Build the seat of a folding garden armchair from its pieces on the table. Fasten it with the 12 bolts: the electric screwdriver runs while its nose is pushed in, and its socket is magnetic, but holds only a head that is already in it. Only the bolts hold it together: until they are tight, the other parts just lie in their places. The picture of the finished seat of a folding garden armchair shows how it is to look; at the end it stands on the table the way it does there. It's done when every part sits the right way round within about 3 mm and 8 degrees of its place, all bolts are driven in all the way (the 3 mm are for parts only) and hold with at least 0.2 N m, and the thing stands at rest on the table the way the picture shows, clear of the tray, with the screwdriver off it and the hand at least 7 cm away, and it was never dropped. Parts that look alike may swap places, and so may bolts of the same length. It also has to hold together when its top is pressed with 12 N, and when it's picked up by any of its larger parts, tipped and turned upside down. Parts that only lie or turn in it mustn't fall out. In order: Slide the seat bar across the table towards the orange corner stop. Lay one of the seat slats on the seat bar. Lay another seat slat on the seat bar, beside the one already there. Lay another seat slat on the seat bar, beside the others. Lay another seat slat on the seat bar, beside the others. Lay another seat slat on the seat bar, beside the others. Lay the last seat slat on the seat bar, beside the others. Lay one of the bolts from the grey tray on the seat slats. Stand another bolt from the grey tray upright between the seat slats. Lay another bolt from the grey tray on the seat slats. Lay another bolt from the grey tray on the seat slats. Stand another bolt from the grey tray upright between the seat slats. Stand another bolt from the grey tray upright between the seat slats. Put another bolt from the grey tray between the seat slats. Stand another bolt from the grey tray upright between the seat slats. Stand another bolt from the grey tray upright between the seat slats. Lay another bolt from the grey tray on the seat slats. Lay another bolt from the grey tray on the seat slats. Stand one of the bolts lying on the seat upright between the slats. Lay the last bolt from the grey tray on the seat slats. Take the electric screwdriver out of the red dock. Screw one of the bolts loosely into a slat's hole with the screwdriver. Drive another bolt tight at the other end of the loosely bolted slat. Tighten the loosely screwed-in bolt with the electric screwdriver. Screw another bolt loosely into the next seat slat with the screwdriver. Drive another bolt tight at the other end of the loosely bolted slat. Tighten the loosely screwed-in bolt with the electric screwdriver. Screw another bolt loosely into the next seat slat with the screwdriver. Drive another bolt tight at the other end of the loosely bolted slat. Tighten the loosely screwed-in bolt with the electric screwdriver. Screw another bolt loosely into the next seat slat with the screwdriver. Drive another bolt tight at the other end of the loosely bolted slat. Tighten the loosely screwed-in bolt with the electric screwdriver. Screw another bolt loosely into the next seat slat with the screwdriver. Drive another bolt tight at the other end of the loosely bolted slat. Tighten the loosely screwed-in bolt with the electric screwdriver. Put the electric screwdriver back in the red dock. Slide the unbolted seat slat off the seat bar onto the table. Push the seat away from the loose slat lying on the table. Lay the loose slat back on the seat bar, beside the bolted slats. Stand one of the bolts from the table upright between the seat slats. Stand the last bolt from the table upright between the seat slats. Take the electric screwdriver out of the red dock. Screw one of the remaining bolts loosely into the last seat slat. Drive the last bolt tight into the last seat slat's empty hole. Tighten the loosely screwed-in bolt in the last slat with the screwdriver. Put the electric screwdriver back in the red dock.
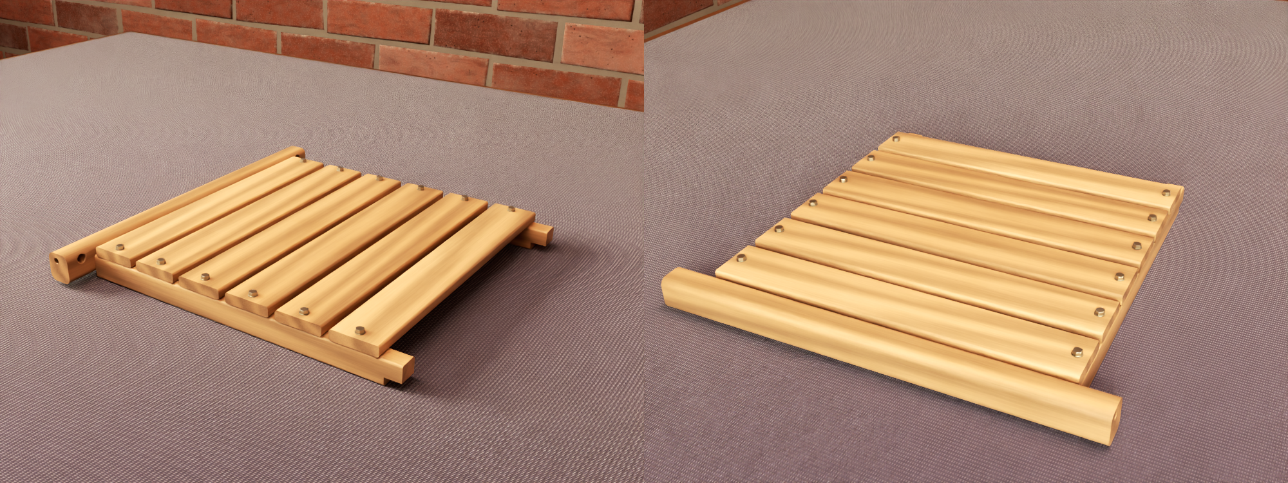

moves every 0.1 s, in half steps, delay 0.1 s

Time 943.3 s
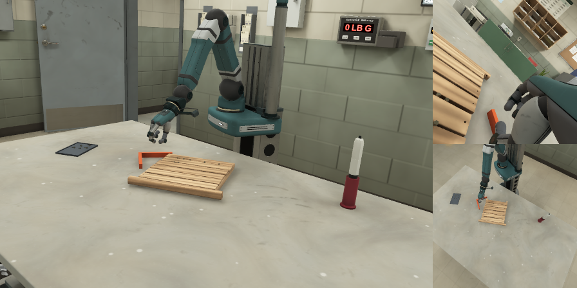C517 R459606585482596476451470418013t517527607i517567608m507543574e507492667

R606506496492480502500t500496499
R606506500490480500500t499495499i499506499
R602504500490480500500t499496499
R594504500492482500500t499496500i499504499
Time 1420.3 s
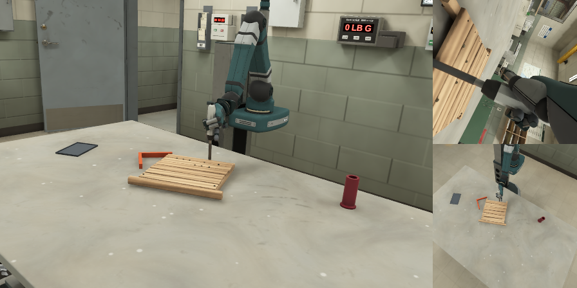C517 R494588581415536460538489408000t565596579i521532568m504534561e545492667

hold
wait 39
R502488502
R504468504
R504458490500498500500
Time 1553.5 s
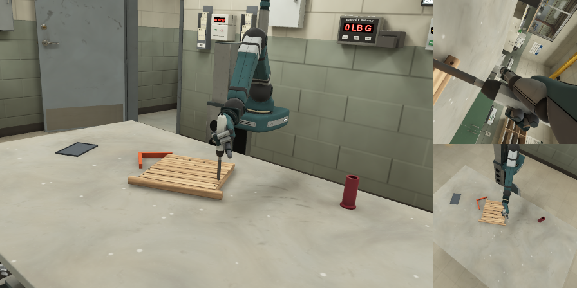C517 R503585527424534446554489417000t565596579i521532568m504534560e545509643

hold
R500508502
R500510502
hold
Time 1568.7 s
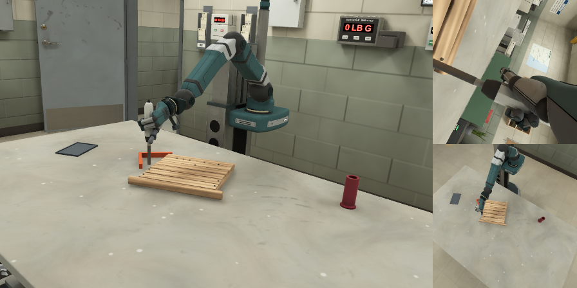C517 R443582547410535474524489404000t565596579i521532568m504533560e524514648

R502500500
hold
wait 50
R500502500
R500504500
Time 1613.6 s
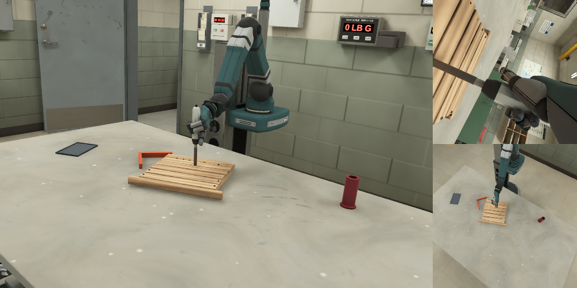C517 R481587563415535462537488408000t565596579i521532568m504533560e539499658

hold
hold
hold
hold
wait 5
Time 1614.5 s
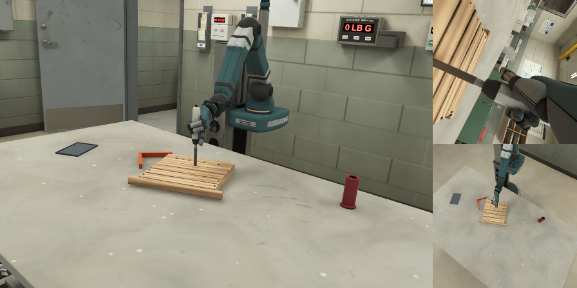C517 R481587563415535462537488408000t565596579i521532568m504533560e539499658

hold
hold
hold
hold
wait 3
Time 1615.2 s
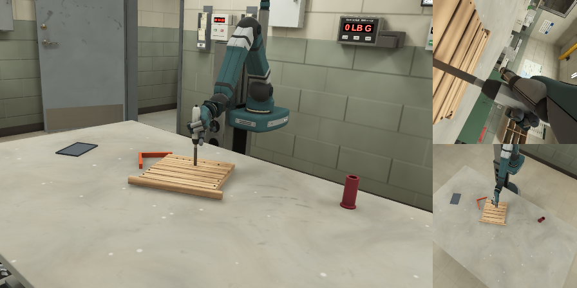C517 R481587563415535462537488408000t565596579i521532568m504533560e539499658

hold
hold
hold
hold
R498488500
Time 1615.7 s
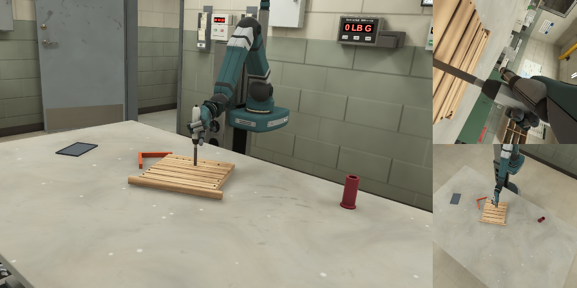C517 R481587563415535462537488408000t565596579i521532568m504533560e539499658

R498470500
R490454500500502502500
R480452498
R458466492500506500500
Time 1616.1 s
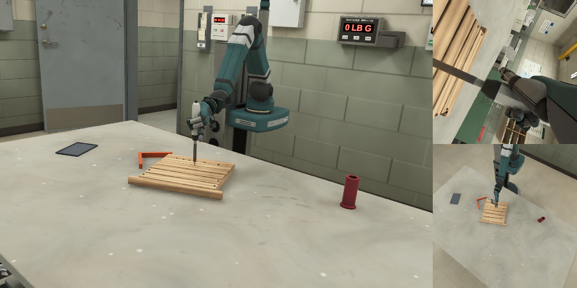C517 R480582563414535462536489408000t565596579i521532568m504533560e540497661

R430484486500510500500
R412494486500512500500
R406496486502512500500
R408496488502512500500
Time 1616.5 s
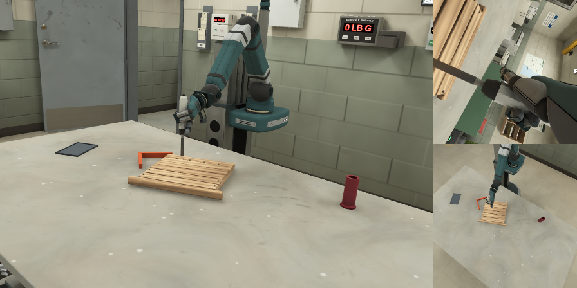C517 R467578561412534467531489406000t565596579i521532568m504533560e537499660

R410496488500510500500
R424502490500508500500
R444512494500506500500
R470516498500504500500
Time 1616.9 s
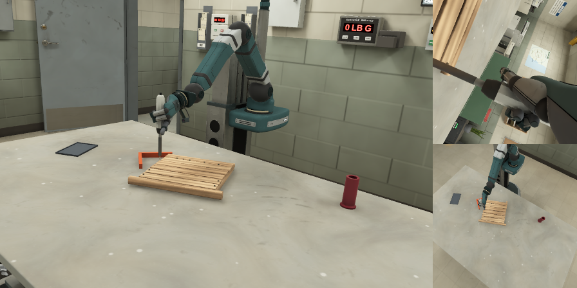C517 R447578558409534475523490403000t565596579i521532568m504534560e528506655

R488512500
R500506502
R504506502
R504506500
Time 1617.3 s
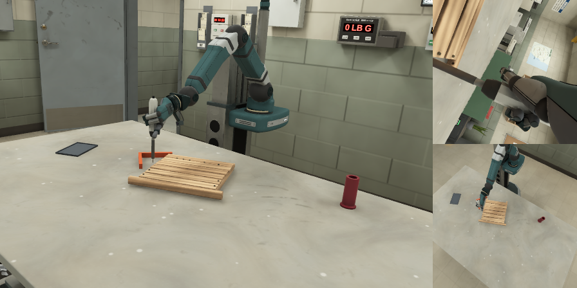C517 R444580558409534476522490403000t565596579i521532568m504534560e526508654

R502506500
hold
hold
R502498500
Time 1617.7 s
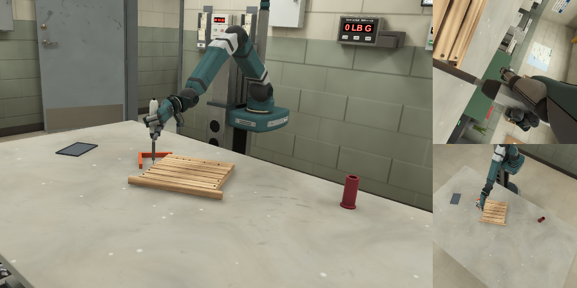C517 R445582558409534476522490403000t565596579i521532568m504534560e526508654

hold
hold
hold
hold
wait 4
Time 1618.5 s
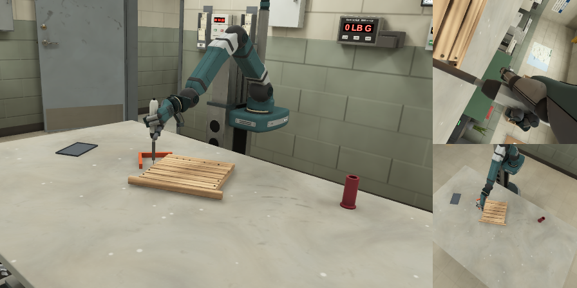C517 R445581558409534476522490403000t565596579i521532568m504534560e526508654

hold
hold
hold
hold
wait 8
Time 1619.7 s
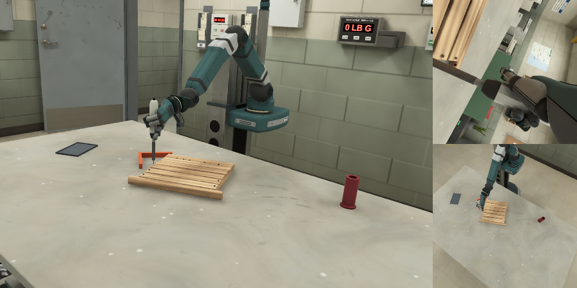C517 R445581558409534476522490403000t565596579i521532568m504533560e526508654

hold
hold
hold
hold
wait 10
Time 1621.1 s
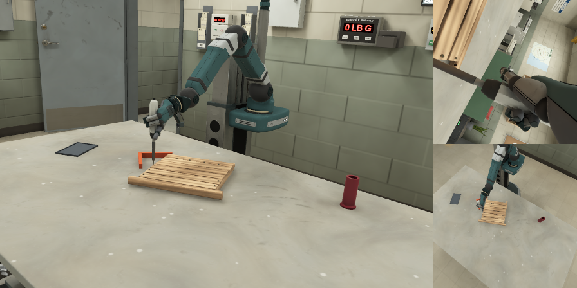C517 R445581558409534476522490403000t565596579i521532568m504533560e526508654

hold
hold
hold
hold
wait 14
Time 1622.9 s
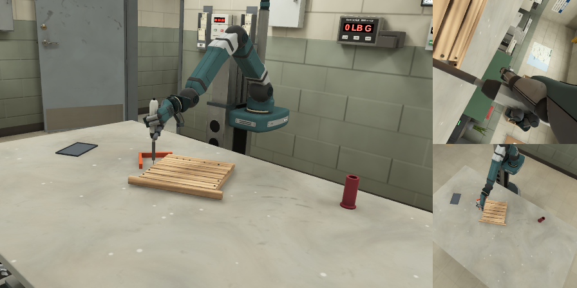C517 R445581558409534476522490403000t565596579i521532568m504533560e526508654

hold
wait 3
R502498500
R504500500
hold
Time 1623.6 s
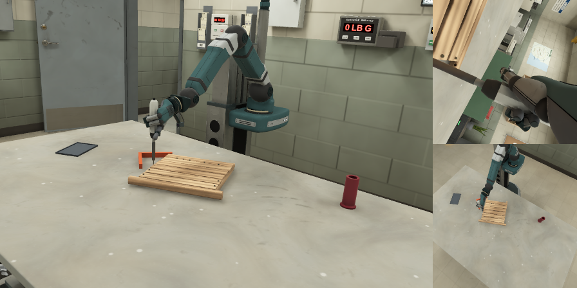C517 R445581558409534476522490403000t565596579i521532568m504533560e526508654

R502498500500500498500
hold
hold
hold
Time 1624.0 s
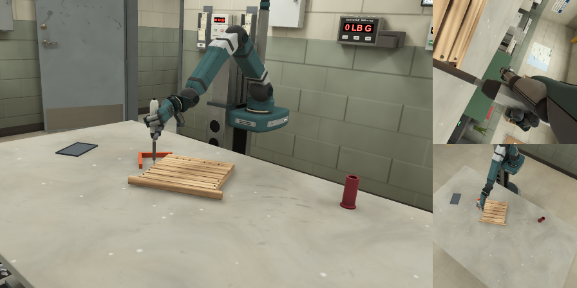C517 R445581558409534476522490403000t565596579i521532568m504533560e526508654

hold
hold
hold
hold
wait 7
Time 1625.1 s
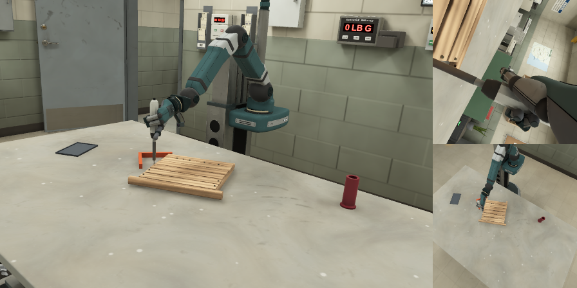C517 R445582558409534476522490403000t565596579i521532568m504533559e526508654

hold
hold
hold
hold
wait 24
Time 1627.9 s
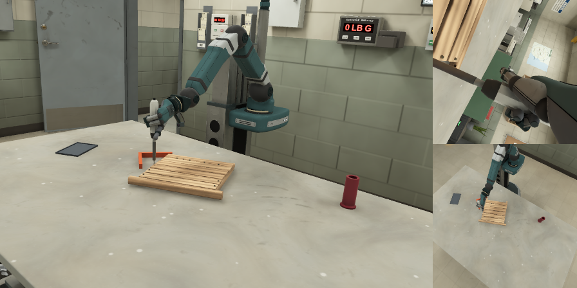C517 R445582558409534476522490403000t565596579i521532568m504533559e526508654

hold
hold
hold
hold
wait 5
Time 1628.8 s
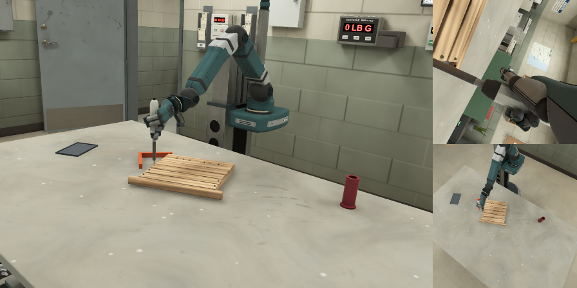C517 R445582558409534476522490403000t565596579i521532568m504533559e526508654

hold
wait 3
R500500500
R502502500
R502502500
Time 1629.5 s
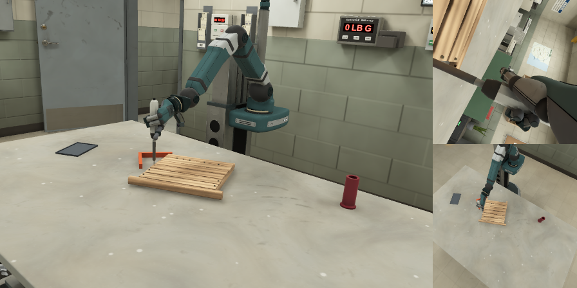C517 R445582558409534476522490403000t565596579i521532568m504533559e526508654

hold
R502502500
R504502502
R504502502
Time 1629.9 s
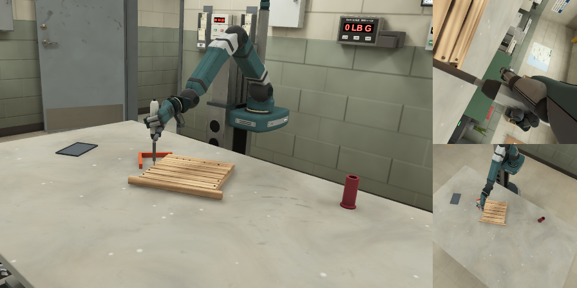C517 R445582558409534476522490403000t565596579i521532568m504533559e526508654

hold
hold
hold
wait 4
R500498498
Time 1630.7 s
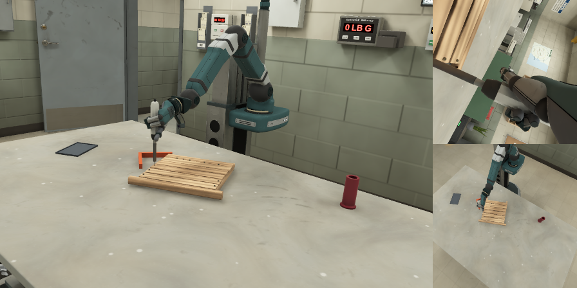C517 R446583558409534475522490403000t565596579i521532568m504533559e526508654

hold
hold
hold
hold
hold
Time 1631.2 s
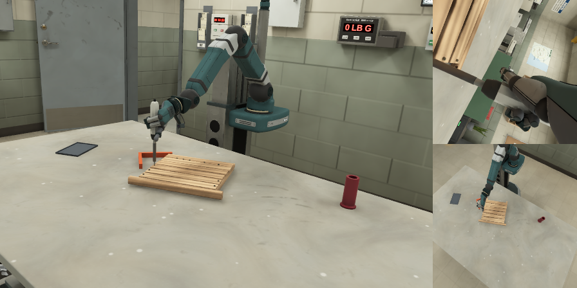C517 R445583558409534475522490403000t565596579i521532568m504533559e526508654

hold
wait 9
R500500502
R500502502
R502502502
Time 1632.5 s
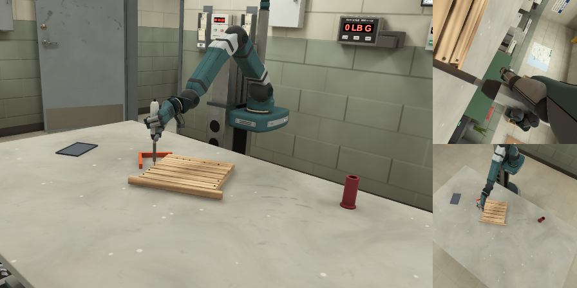C517 R445583558409534476522490403000t565596579i521532568m504533559e526508654

R502502500
hold
R502500500
R502500500
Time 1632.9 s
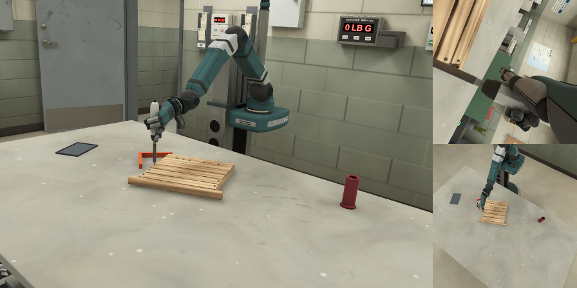C517 R445583558409534475522490403000t565596579i521532568m504533559e526509653

hold
hold
R500500500
hold
